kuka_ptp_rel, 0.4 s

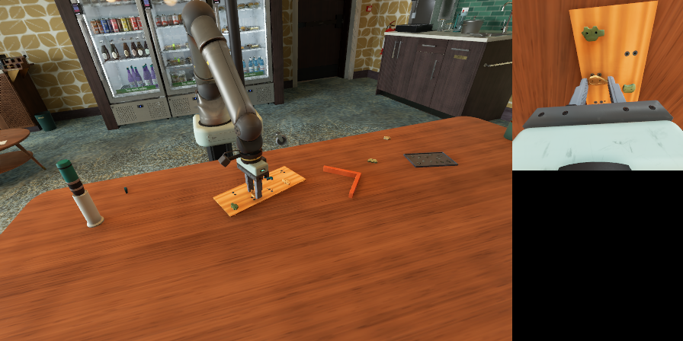R joints 4 43 15 102 -17 37 -91, 558 67 32, 0 0 -100, -93 -37 0, 37. Torso joints 474. Base. Camera 1217 -42 522, -84 15 -53, 23 97 -8

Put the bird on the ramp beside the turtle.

PTP_REL {A1 0.24, A2 1.25, A3 -0.30, A4 -0.50, A5 -0.36, A6 -0.74, A7 -0.26}
GRIP(34.2)
